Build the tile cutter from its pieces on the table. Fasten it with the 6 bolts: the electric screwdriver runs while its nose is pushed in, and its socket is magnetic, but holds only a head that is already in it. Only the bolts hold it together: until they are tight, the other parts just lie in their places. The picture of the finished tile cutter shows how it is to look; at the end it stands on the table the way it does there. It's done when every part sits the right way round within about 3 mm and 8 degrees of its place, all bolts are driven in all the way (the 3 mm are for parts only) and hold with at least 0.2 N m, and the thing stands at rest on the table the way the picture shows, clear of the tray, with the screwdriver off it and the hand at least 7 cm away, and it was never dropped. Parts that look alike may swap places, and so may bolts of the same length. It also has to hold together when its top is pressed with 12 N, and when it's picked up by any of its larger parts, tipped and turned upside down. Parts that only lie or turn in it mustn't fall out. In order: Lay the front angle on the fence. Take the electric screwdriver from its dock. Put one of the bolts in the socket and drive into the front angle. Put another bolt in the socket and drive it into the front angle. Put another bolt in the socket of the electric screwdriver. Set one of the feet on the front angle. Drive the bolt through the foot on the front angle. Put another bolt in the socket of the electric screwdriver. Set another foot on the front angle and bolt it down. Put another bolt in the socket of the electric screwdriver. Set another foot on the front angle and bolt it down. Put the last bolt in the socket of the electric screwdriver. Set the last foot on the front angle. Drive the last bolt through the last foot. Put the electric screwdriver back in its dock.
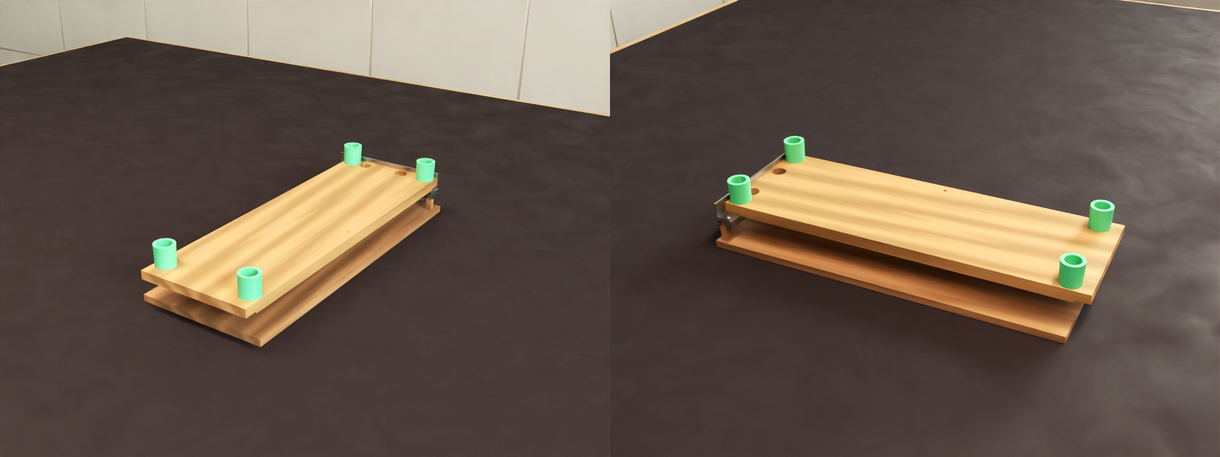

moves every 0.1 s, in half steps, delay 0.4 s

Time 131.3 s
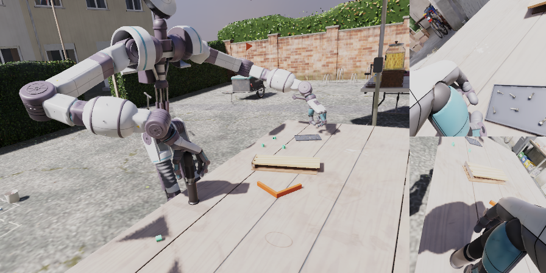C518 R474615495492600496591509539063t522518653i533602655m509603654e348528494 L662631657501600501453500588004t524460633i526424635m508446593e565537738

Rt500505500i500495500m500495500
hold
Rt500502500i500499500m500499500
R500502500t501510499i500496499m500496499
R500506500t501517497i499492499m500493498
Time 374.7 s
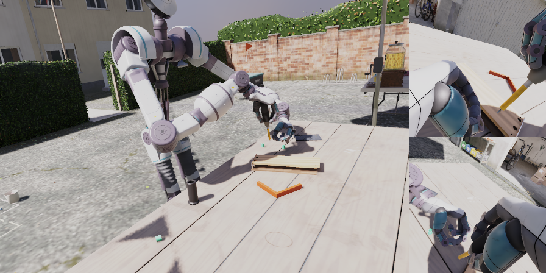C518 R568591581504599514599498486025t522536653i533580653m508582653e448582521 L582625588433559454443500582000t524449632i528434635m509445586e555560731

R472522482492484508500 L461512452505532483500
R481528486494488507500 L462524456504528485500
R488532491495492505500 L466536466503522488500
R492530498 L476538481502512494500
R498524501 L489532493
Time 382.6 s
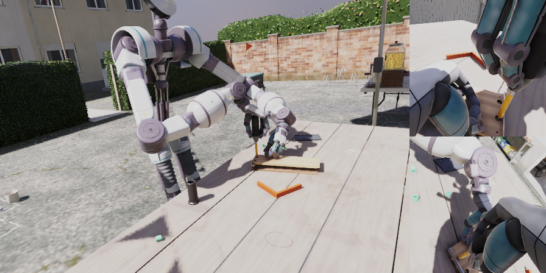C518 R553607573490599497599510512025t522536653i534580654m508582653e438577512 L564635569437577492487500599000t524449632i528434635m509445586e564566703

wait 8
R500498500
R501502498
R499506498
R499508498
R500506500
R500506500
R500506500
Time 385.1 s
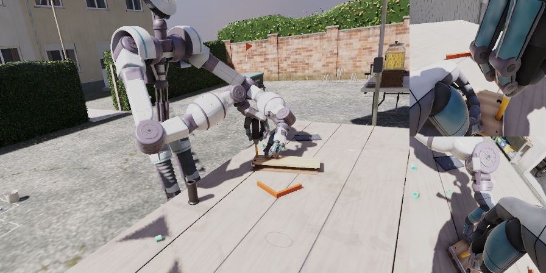C518 R553610573490599498599510512024t522536653i534580654m508582653e436578512 L564635569437577492487500599000t524449632i528434635m509445586e563566703

R499506502
hold
R498506501
R496506499
hold
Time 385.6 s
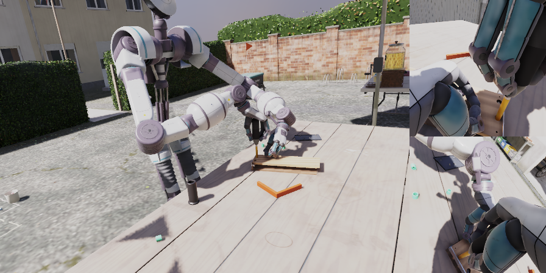C518 R553611573490599498599510512024t522536653i533580654m508582653e436579512 L564635569437577492487500599000t524449632i528434635m509445586e564566703

R497506497
hold
R499506498
R500506500
hold
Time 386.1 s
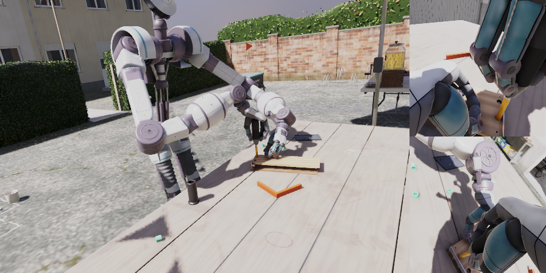C518 R553611573490600498599510512024t522536653i534580654m508582653e436579512 L564635569437577492487500599000t524449632i528434635m509445586e564566703

R500506500
hold
hold
hold
Re482552557
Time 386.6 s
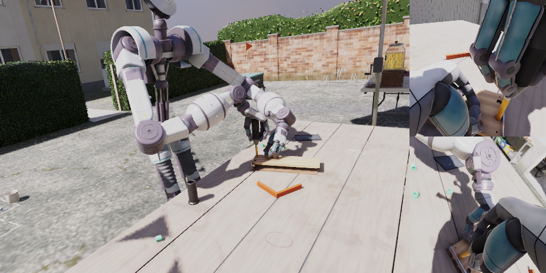C518 R553611573490600498599510512024t522536653i534580654m508582653e436579512 L564635569437577492487500599000t524449632i528434635m509445586e564566703

hold
hold
hold
hold
hold
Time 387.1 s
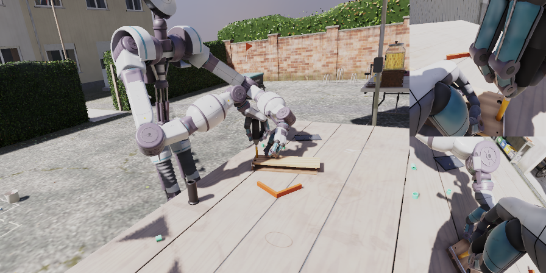C518 R553611573490599499599510512024t521536653i533580654m508582653e435582517 L564635569437577492487500599000t524449632i528434635m509445586e564566703

hold
hold
hold
hold
hold
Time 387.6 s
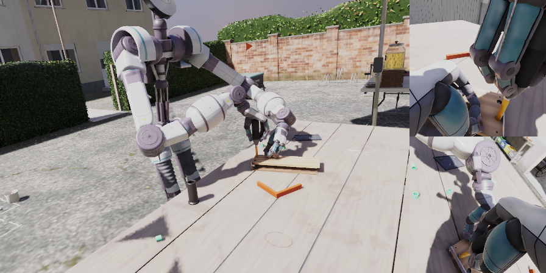C518 R553611573490599498599510512024t522536653i534580654m508582653e434585520 L564635569437577492487500599000t524449632i528434635m509445586e563566703

hold
hold
hold
hold
hold
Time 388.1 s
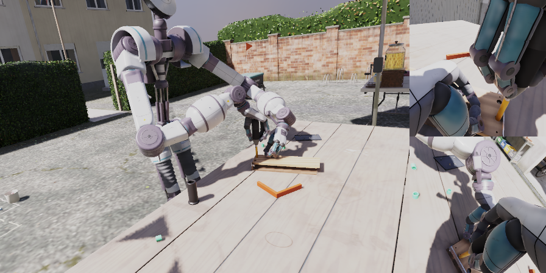C518 R553611573490599498599510512024t522536653i534580654m508582653e434585520 L564635569437577492487500599000t524449632i528434635m509445586e563566703

hold
hold
hold
Rt502527491
hold
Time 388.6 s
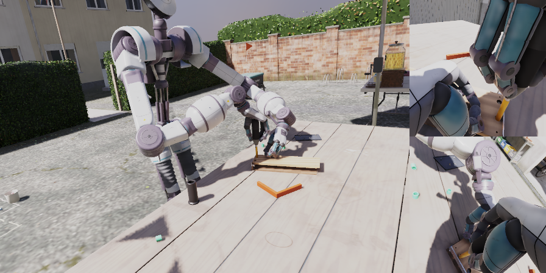C518 R553611573490599498599510512024t522536653i534580654m508582653e434585520 L564635569437577492487500599000t524449632i528434635m509445586e563566703

hold
hold
hold
hold
hold
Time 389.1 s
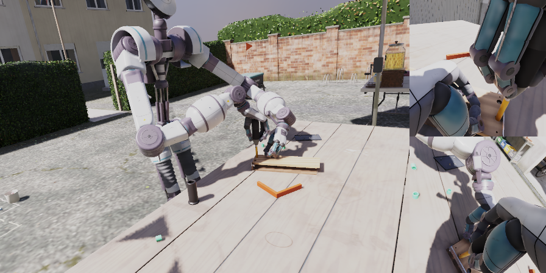C518 R553611573490599498599510512024t522536653i534580654m508582653e434585520 L564635569437577492487500599000t524449632i528434635m509445586e563566703

hold
hold
hold
hold
hold
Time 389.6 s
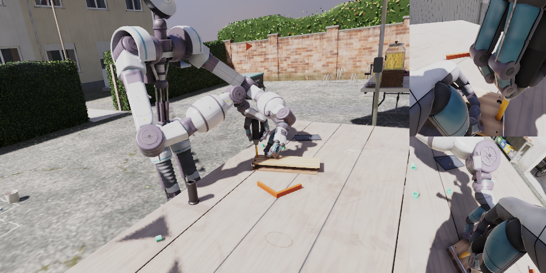C518 R553611573490599498599510512024t522536653i534580654m508582653e434585520 L564635569437577492487500599000t524449632i528434635m509445586e563566703

hold
hold
hold
hold
hold
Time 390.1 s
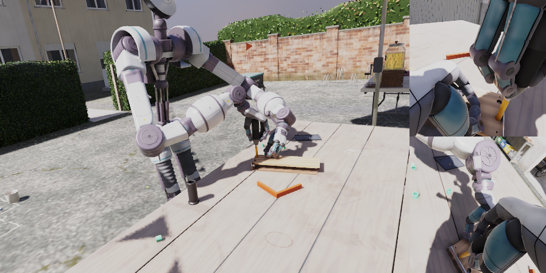C518 R553611573490599498599510512024t522536653i534580654m508582653e434585520 L564635569437577492487500599000t524449632i528434635m509445586e563566703

hold
hold
hold
hold
hold
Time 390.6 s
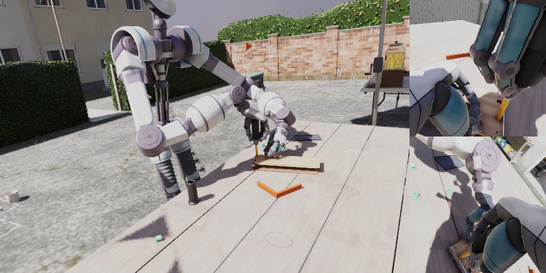C518 R553611573490599498599510512024t522536653i534580654m508582653e434585520 L564635569437577492487500599000t524449632i528434635m509445586e563566703

hold
hold
hold
R500502500
R500498500
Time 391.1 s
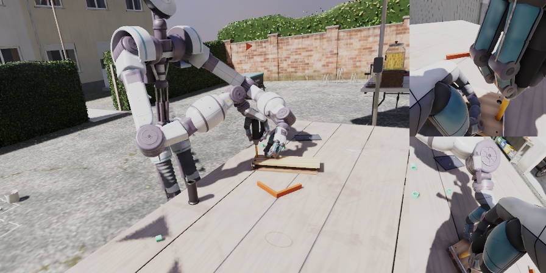C518 R553611573490599498599510512024t522536653i534580654m508582653e434585520 L564635569437577492487500599000t524449632i528434635m509445586e563566703

R499494502
R499492502
R500490500i498489497
hold
R499494502
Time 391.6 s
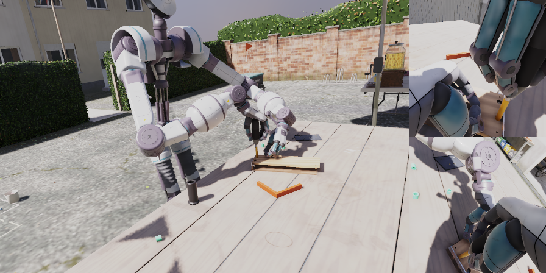C518 R553611573490599498599510512024t522536653i534580654m508582653e434585520 L564635569437577492487500599000t524449632i528434635m509445586e563566703

hold
hold
hold
hold
hold
